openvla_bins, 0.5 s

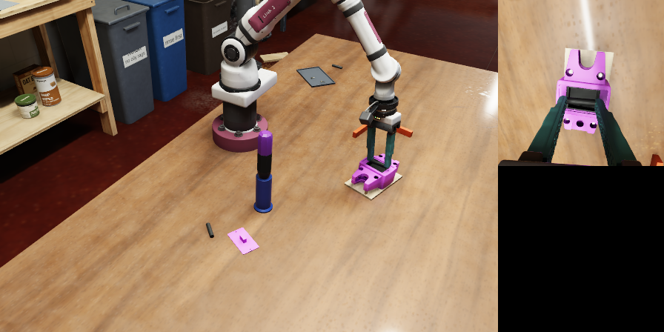R 342 -18 1173, 9 85 52, -66 -34 67, 41. Camera 1528, 0 -79 -61

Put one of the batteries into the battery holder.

127 128 130 132 126 131 101
